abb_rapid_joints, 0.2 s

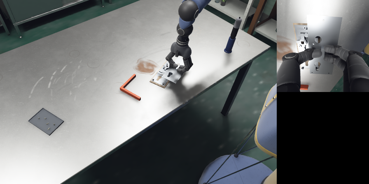R joints 107 35 -119 122 -67 2 -4, 629 -146 56, 1 0 -100, -100 4 -1, 2, tips 0 -13 158, 15 12 160, -15 12 160. Torso joints 612. Base. Camera 293 801 997, 35 -55 -76, -85 -53 0
MoveAbsJ [107.5,34.7,-118.9,122.0,-66.6,1.9,-3.8], vmax, fine, tool0;
g_MoveTo 2.3;
Set_thumb [0.0,-13.1,157.7];
Set_index [15.2,11.7,160.0];
Set_middle [-15.2,11.8,160.2];
Set_torso [611.8];
Set_base [0.0,0.0,0.0];

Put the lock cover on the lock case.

MoveAbsJ [106.7,33.4,-118.3,121.3,-66.2,2.1,-5.0], vmax, fine, tool0;
g_MoveTo 0.0;
Set_thumb [0.0,2.7,146.9];
Set_index [15.2,-2.6,151.3];
Set_middle [-15.2,-2.7,151.4];
